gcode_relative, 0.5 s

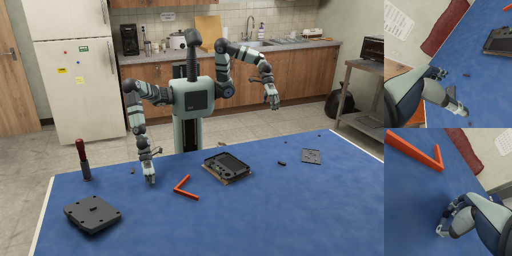R 531 -352 758, 5 1 -100, 100 0 5, 12, tips 14 22 90, 15 56 91, 6 37 62, -8 34 55. L 412 329 1037, 0 0 -100, -100 0 0, 81, tips 13 10 103, 18 -89 104, 3 -89 105, -11 -90 102. Base. Camera 1677 -441 1615, -87 23 -44, 27 96 -3

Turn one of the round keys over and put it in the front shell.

T1 G91 G1 X-0.1 Y0.4 Z-0.9 A0.0 B0.0 C0.0 S6.1
T1 M100 (thumb) -0.4 2.1 -1.1
T1 M100 (index) -0.1 -3.2 -1.0
T1 M100 (middle) 0.0 0.0 -3.1
T1 M100 (ring) 0.0 0.0 -3.1
